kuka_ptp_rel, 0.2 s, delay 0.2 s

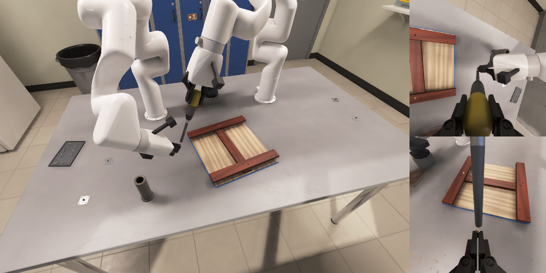R joints 21 15 -31 123 43 80 -148, 452 -253 128, -30 63 -72, 90 43 0, 2. L joints 43 4 11 109 6 43 65, 403 -152 307, 19 -38 -90, 22 -88 42, 34. Camera 940 -231 658, -69 14 -71, 22 98 -2

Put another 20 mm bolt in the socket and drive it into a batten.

R: GRIP(0.0)
L: PTP_REL {A1 0.03, A2 0.27, A3 0.02, A4 0.03, A5 -0.08, A6 -0.30, A7 0.07}
L: GRIP(0.0)
